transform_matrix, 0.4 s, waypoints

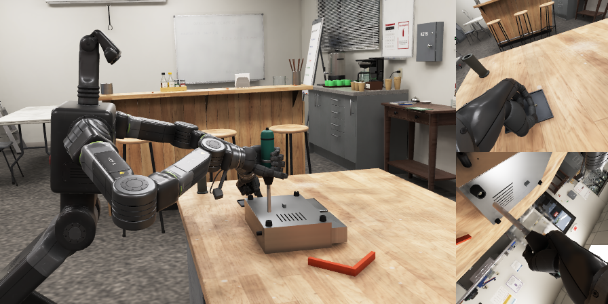R 574 -309 1000, 86 -51 -10, 49 85 -19, 0, tips 36 65 103, 19 34 73, 5 33 73, -9 28 70, -20 27 69. L 605 187 780, 37 2 -93, 10 -99 2, 0, tips 18 -40 106, 19 -53 108, 7 -45 63, -10 -43 56, -22 -42 51. Base. Camera 179 -1571 1303, 17 97 -19, 98 -18 -4
right matrix: -0.178 0.486 0.856 0.574 -0.112 0.854 -0.508 -0.309 -0.978 -0.186 -0.097 1.000; gripper: 0.000; thumb: 0.036 0.065 0.103; index: 0.019 0.034 0.073; middle: 0.005 0.033 0.073; ring: -0.009 0.028 0.070; little: -0.020 0.027 0.069
left matrix: 0.922 0.101 0.374 0.605 0.102 -0.995 0.018 0.187 0.373 0.021 -0.927 0.780; gripper: 0.000; thumb: 0.018 -0.040 0.106; index: 0.019 -0.053 0.108; middle: 0.007 -0.045 0.063; ring: -0.010 -0.043 0.056; little: -0.022 -0.042 0.051
base: 0.000 0.000 0.000

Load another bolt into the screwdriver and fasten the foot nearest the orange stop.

right matrix: -0.228 0.582 0.781 0.569 0.324 0.802 -0.503 -0.187 -0.918 0.138 -0.371 1.007; thumb: 0.033 0.074 0.097; index: 0.021 0.044 0.053; middle: 0.005 0.045 0.054; ring: -0.011 0.042 0.049; little: -0.023 0.041 0.048
left matrix: 0.892 -0.275 0.359 0.585 -0.247 -0.961 -0.123 0.215 0.378 0.021 -0.925 0.805; thumb: 0.021 -0.058 0.094; index: 0.023 -0.036 0.094; middle: 0.007 -0.045 0.062; little: -0.021 -0.042 0.051
